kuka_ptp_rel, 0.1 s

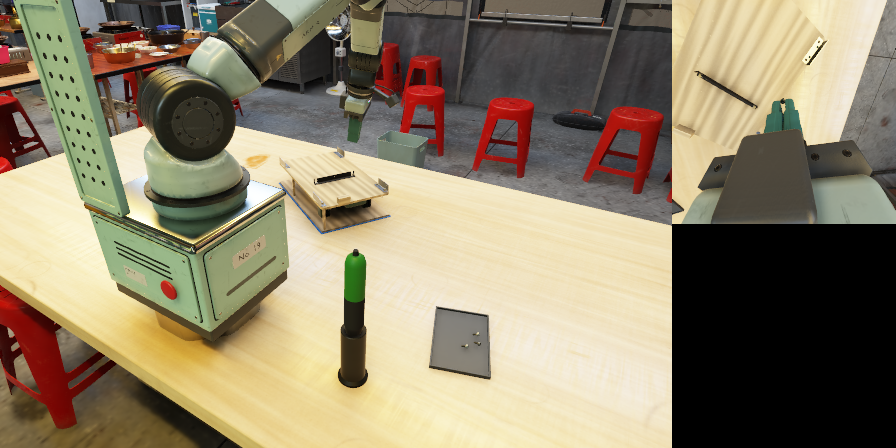R joints 25 55 38 91 -31 38 -85, 565 15 162, 12 21 -97, 95 26 18, 6. Camera -430 -567 579, 72 46 -51, 54 -84 -1

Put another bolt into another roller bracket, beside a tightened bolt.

PTP_REL {A1 -1.69, A2 0.45, A3 0.02, A4 0.05, A5 -0.98, A6 0.85, A7 -1.00}
GRIP(0.0)
